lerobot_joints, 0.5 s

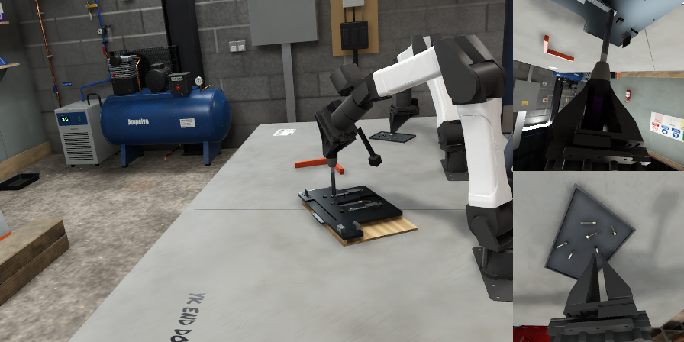R joints -72 39 75 67 90 93, 236 -701 25, 0 0 -100, 25 -97 0, 10. L joints 44 10 100 17 90 0, 407 -35 148, 57 -54 -62, 70 72 0, 30. Camera 276 1222 540, 25 -91 -32, -97 -23 -10
{"right_j1.pos": -72.1, "right_j2.pos": 38.7, "right_j3.pos": 74.7, "right_j4.pos": 66.7, "right_j5.pos": 89.9, "right_j6.pos": 93.4, "right_grip.pos": 13, "left_j1.pos": 44.0, "left_j2.pos": 10.4, "left_j3.pos": 100.3, "left_j4.pos": 17.5, "left_j5.pos": 90.1, "left_j6.pos": -0.2, "left_grip.pos": 40}

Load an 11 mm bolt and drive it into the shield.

{"right_j1.pos": -72.0, "right_j2.pos": 38.7, "right_j3.pos": 76.6, "right_j4.pos": 65.0, "right_j5.pos": 89.9, "right_j6.pos": 93.8, "right_grip.pos": 13, "left_j1.pos": 44.0, "left_j2.pos": 10.4, "left_j3.pos": 100.3, "left_j4.pos": 17.5, "left_j5.pos": 90.1, "left_j6.pos": -0.2, "left_grip.pos": 26}
